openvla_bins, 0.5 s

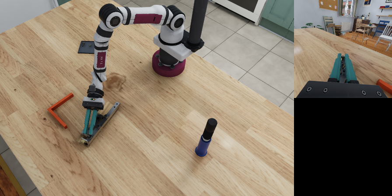R -233 131 991, -11 93 -36, -99 -9 8, 11. Camera 940, 0 -60 -80

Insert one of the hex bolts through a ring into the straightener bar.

128 129 130 128 128 128 21
